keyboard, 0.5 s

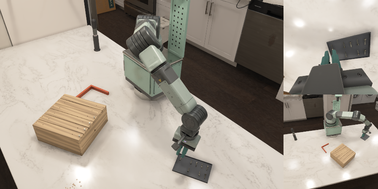R 164 859 692, -11 99 8, 87 14 -48, 12. Camera 913, 0 62 78, 100 0 0

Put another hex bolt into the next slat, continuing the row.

> d2 f21 s1
